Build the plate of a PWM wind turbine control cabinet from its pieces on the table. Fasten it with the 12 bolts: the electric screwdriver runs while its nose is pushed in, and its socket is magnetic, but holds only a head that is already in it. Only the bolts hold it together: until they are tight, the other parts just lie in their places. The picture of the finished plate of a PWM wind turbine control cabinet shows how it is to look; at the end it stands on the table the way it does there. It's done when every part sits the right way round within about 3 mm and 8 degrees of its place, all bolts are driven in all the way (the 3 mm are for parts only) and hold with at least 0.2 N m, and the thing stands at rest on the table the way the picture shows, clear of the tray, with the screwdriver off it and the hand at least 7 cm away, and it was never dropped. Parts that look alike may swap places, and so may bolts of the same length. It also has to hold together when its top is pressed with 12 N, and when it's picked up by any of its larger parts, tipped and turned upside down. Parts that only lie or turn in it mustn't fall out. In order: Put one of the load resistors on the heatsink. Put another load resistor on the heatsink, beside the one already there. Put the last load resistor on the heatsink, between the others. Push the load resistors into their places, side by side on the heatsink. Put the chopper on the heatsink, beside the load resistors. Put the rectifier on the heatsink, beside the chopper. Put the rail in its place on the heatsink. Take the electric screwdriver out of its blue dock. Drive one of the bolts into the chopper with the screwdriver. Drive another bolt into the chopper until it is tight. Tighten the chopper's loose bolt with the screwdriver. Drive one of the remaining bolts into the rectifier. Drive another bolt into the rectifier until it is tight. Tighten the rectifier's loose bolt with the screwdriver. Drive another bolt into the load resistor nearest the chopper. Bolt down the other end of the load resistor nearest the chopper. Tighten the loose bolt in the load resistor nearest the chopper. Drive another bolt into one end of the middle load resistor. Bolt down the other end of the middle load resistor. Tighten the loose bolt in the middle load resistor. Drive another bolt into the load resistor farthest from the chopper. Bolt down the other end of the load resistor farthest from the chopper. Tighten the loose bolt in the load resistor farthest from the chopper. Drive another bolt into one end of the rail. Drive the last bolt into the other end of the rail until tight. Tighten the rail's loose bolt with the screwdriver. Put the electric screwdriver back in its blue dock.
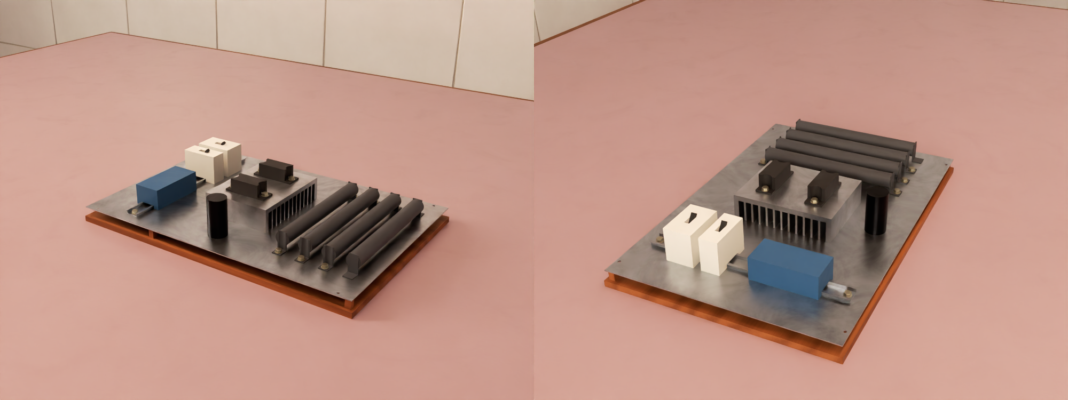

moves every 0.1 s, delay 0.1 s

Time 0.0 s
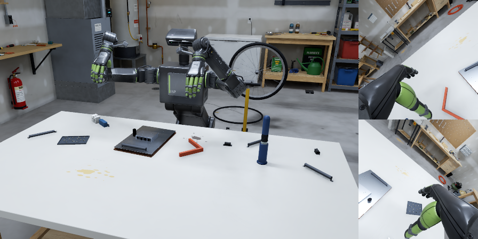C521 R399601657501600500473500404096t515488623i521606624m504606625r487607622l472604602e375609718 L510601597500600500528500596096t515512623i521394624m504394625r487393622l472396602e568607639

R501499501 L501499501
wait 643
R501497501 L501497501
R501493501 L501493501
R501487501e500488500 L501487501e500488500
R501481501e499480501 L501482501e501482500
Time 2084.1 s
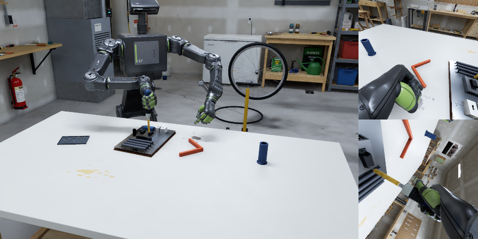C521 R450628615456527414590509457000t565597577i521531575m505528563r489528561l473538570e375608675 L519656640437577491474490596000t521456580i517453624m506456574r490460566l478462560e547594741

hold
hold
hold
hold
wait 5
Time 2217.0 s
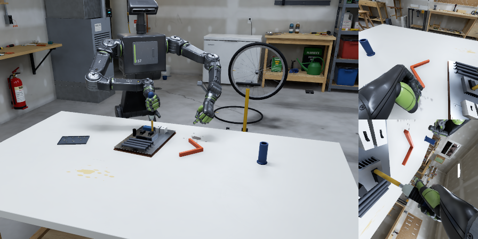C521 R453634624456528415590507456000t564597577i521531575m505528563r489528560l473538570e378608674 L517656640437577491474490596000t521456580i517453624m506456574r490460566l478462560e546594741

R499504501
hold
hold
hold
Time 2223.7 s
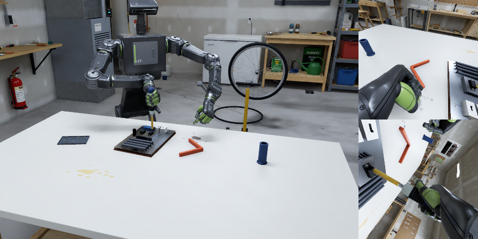C521 R453628624456527415589507456000t565597577i521531575m505528563r489528559l473538570e379605673 L517656640437577491474490596000t521456580i517453624m506456574r490460566l478462560e546594741

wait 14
R499496500
R497489497
R495486492
R493491485
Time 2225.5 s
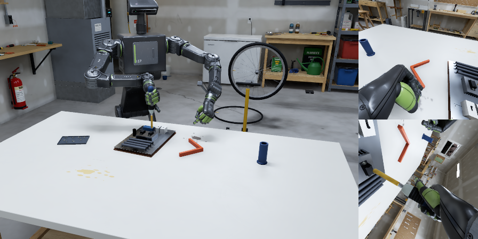C521 R453625623456527414589507456000t565597577i521531575m505528563r489528559l473538570e378604672 L518656640437577491474490596000t521456580i517453624m506456574r490460566l478462560e546594741

R492499481
R493504484
R495506491e497498500
R497507496
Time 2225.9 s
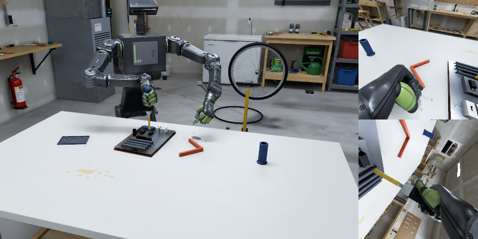C521 R450626616455527415589507456000t565597577i521531575m505528563r489528559l473538570e376603672 L517656640437577491474490596000t521456580i517453624m506456574r490460566l478462560e546594741

R499505499
hold
hold
hold
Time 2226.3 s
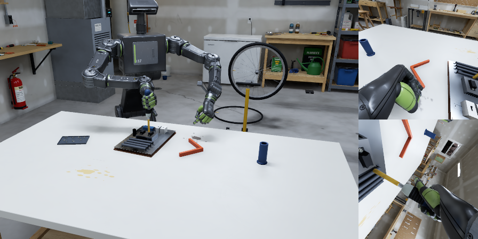C521 R450628615456527415589507456000t565597577i521531575m505528563r489528559l473538570e375603672 L517656640437577491474490596000t521456580i517453624m506456574r490460566l478462560e546594741

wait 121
R499499501
R499502501
R500505502
R500506502
R500505501
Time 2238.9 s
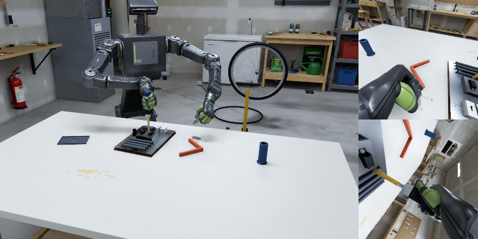C521 R450630615455527415589507456000t565597577i521531575m505528563r489528559l473538570e375604672 L517656640437577491474490596000t521456580i517453624m506456574r490460566l478462560e546594741

R500503501
R501502502
hold
hold
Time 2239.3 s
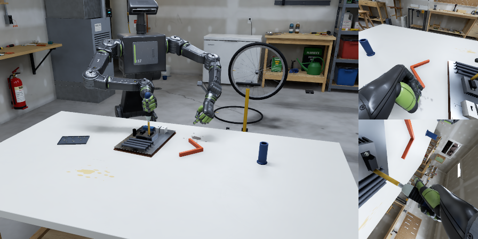C521 R450632615455527415589507456000t565597577i521531575m505528563r489528559l473538570e376605673 L517656640437577491474490596000t521456580i517453624m506456574r490460566l478462560e546594741

R499498501
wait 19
R499498502
R499499502
R499500502
hold
R499499501
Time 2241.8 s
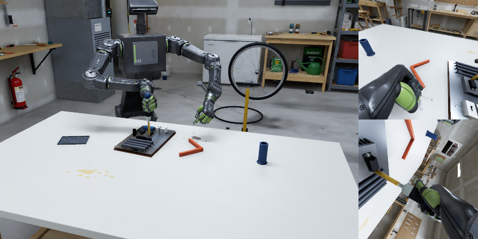C521 R450633616456527415589507456000t565597577i521531575m505528563r489528559l473538570e376605673 L517656640437577491474490596000t521456580i517453624m506456574r490460566l478462560e546594741

R499499500
R500499500
hold
R501499502
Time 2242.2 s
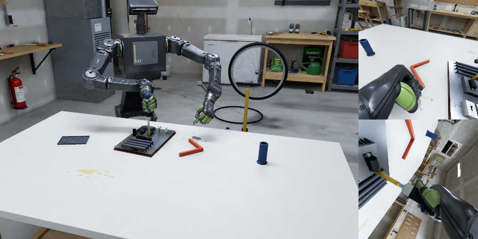C521 R450633615456527415589507456000t565597577i521531575m505528563r489528559l473538570e376605673 L517656640437577491474490596000t521456580i517453624m506456574r490460566l478462560e546594741

hold
hold
R499499502
hold
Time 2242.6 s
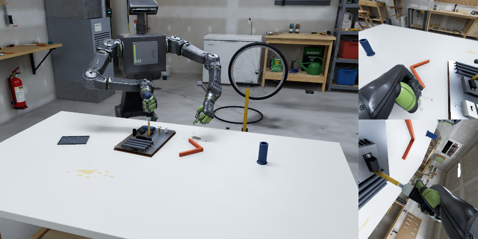C521 R450633615456527415589508456000t565597577i521531575m505528563r489528559l473538570e376606673 L517656640437577491474490596000t521456580i517453624m506456574r490460566l478462560e546594741

R498499502
R498499501
hold
hold
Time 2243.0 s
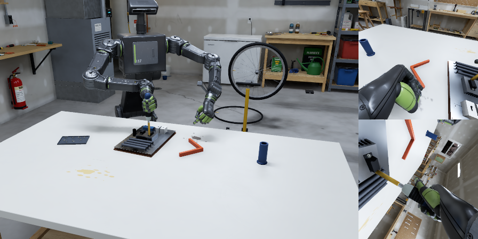C521 R450633616456527414589507456000t564597577i521531575m505528563r489528559l473538570e375606673 L517656640437577491474490596000t521456580i517453624m506456574r490460566l478462560e546594741

R499499500
R500499500
R500500500
R499501500
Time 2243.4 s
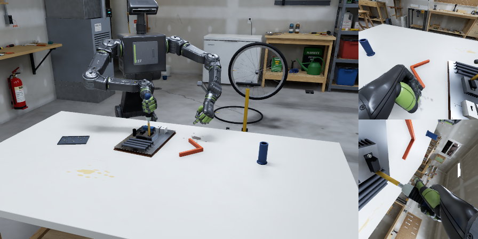C521 R450633615456527415589507456000t565597577i521531575m505528563r489528559l473538570e376606673 L517656640437577491474490596000t521456580i517453624m506456574r490460566l478462560e546594741

R499502500
R499503500
R499504501
R499505501
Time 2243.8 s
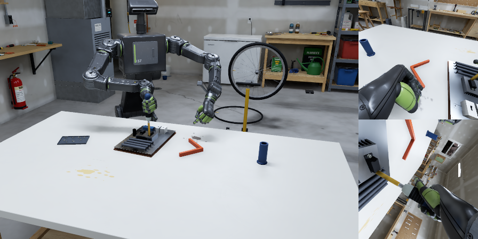C521 R450634615456528415589507456000t565597577i521531575m505528563r489528559l473538570e376606673 L517656640437577491474490596000t521456580i517453624m506456574r490460566l478462560e546594741

hold
hold
hold
hold
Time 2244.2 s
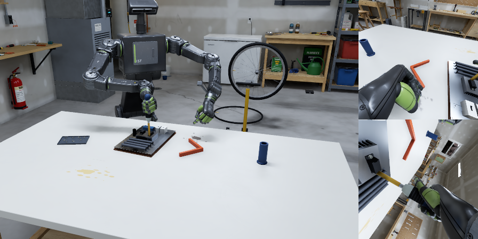C521 R450634615456528415589507456000t565597577i521531575m505528563r489528559l473538570e376606673 L517656640437577491474490596000t521456580i517453624m506456574r490460566l478462560e546594741

hold
hold
hold
hold
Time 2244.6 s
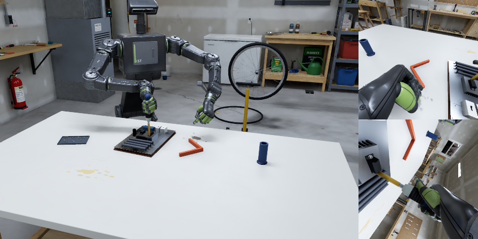C521 R450634615456528415590507456000t565597577i521531575m505528563r489528559l473538570e376606673 L517656640437577491474490596000t521456580i517453624m506456574r490460566l478462560e546594741

hold
hold
hold
hold
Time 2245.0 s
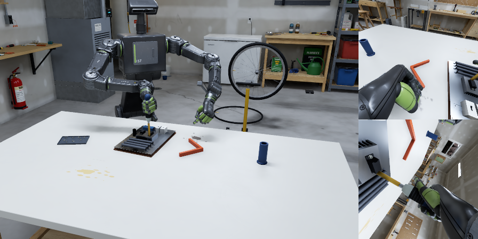C521 R450634615456528415589507456000t565597577i521531575m505528563r489528559l473538570e376606673 L517656640437577491474490596000t521456580i517453624m506456574r490460566l478462560e546594741

hold
hold
hold
hold
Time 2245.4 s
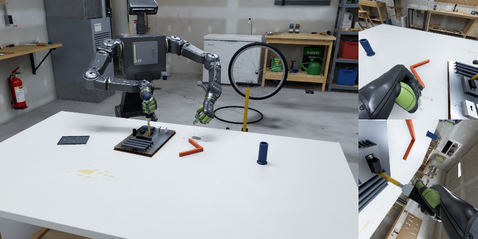C521 R450634615456528415589507456000t565597577i521531575m505528563r489528559l473538570e376606673 L517656640437577491474490596000t521456580i517453624m506456574r490460566l478462560e546594741

hold
hold
hold
hold
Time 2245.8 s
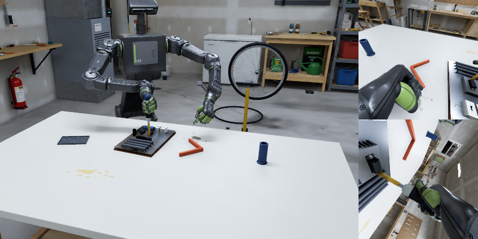C521 R450634615456528415590507456000t565597577i521531575m505528563r489528559l473538570e375606673 L517656640437577491474490596000t521456580i517453624m506456574r490460566l478462560e546594741

hold
hold
hold
R499499502
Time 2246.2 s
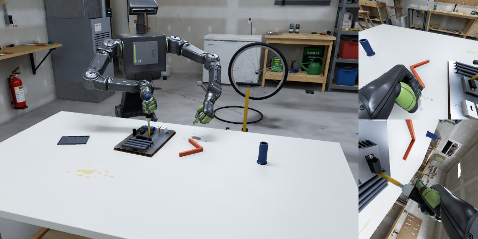C521 R450634615456528415590507456000t565597577i521531575m505528563r489528559l473538570e375606673 L517656640437577491474490596000t521456580i517453624m506456574r490460566l478462560e546594741

R500495503
R500494503
R501493503
R500491503
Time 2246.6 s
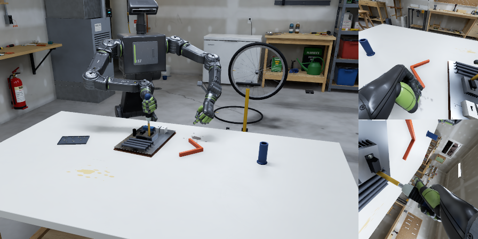C521 R450634615456527415589508456000t564597577i521531575m505528563r489528559l473538570e376606673 L517656640437577491474489596000t521456580i517453624m506456574r490460566l478462560e546594741

R500490503500500500500
R499489502
R499485501
R499488500
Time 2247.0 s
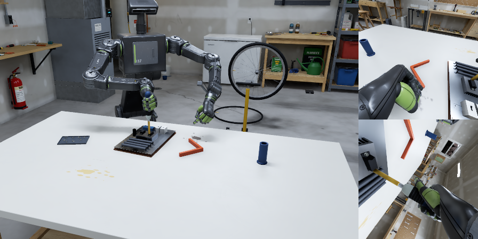C521 R450630616455526414589507456000t565597577i521531575m505528563r489528559l473538570e376605673 L518656640437577491474490596000t521456580i517453624m506456574r490460566l478462560e546594741

R500494500e501494498
hold
hold
R499499502
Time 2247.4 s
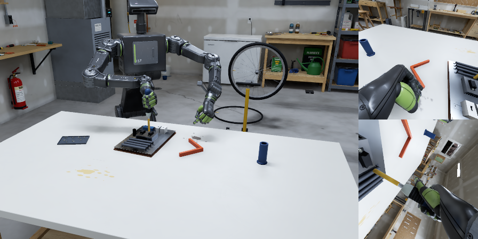C521 R450627616455526414589508456000t565597577i521531575m505528563r489528559l473538570e375603672 L517656640437577491474490596000t521456580i517453624m506456574r490460566l478462560e546594741

hold
hold
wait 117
R499496500501499500500
R499490499501497499500
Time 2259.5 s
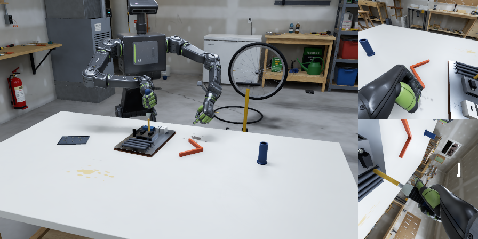C521 R450628616455526414589508456000t565597577i521531575m505528563r489528559l473538570e375603672 L517656640437577491474490596000t521456580i517453624m506456574r490460566l478462560e546594741

R499486498500494499500
R498489496500491500500
R499493495500488500500
R499496494500488500500
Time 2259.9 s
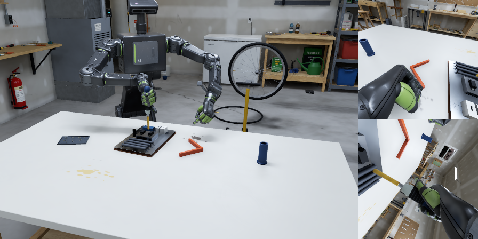C521 R450624614463527411593508464000t565597577i521531575m505528563r489528559l473538570e371600672 L517656640437577491474490596000t521456580i517453624m506456574r490460566l478462560e546594741

R498498495501489500500
R498499496501491499500
R499498498500494499500
R499498500500497500500
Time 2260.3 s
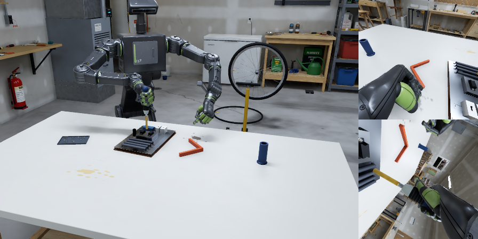C521 R450623611478527406597508479000t565597577i521531575m505528563r489528559l473538570e364598673 L517656640437577491474490596000t521456580i517453624m506456574r490460566l478462560e546594741

hold
R500499501
hold
hold
hold
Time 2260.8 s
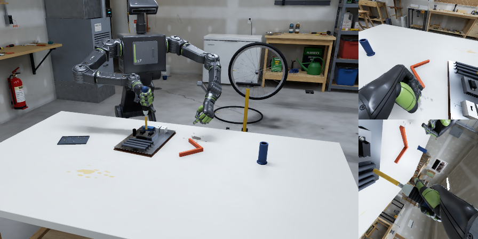C521 R450623611480527406598508482000t565597577i521531575m505528563r489528559l473538570e363598673 L517656640437577491474490596000t521456580i517453624m506456574r490460566l478462560e546594741

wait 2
B500499499
B498493491
B493480476
B488467459
B483456445
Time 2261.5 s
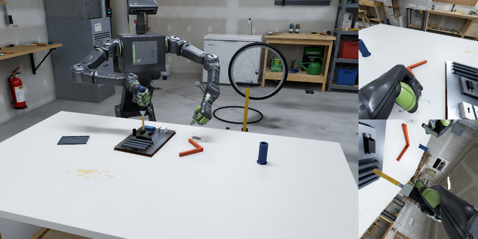C521 R443623610477526406597508478000t565597577i521531575m505528563r489528559l473538570e356598675 L511656637436577493477489597000t521456580i517453624m506456574r490460566l478462560e541594737

B480449436
B479446433
B480448436
B483454443
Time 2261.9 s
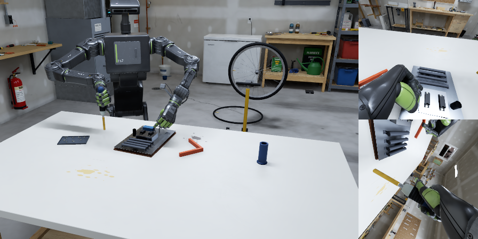C521 R387624611460527412592507461000t565597577i521531575m505528563r489528559l473538570e315598691 L459655624437577505495490599000t521456580i517453624m506456574r490460566l478462560e509594717

B487464454
B491476468
B496489486
hold
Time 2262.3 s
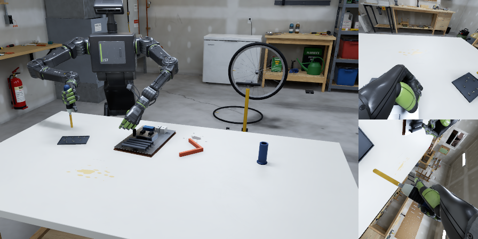C521 R346624618449527418585507449000t565597577i521531575m505528563r489528559l473538570e288598707 L419655622438578514509490599000t521456580i517453624m506456574r490460566l478462560e483594707

hold
hold
hold
hold
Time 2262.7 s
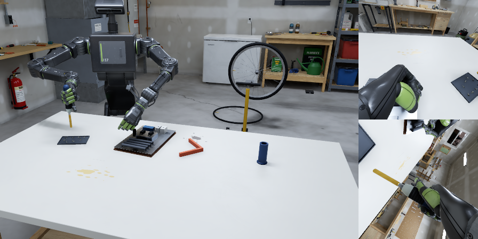C521 R347623618448527419585508448000t565597577i521531575m505528563r489528559l473538570e287598708 L420656621438577514509489599000t521456580i517453624m506456574r490460566l478462560e482594706

hold
hold
hold
hold
